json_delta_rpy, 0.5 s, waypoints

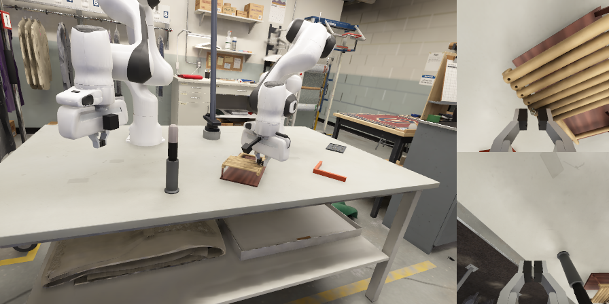R 577 -506 171, 0 1 -100, -80 60 1, 3. L 551 21 79, 0 0 -100, -93 -37 0, 13. Camera 1292 -425 406, -87 36 -33, 35 93 10

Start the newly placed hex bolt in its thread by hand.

{"right": {"position": {"x": 0.0, "y": -0.1, "z": 0.1}, "rotation": {"roll": 0.1, "pitch": -0.5, "yaw": 0.1}, "grip": 0.08}, "left": {"position": {"x": -0.1, "y": -0.1, "z": 0.3}, "rotation": {"roll": 0.1, "pitch": 0.0, "yaw": 52.4}}}
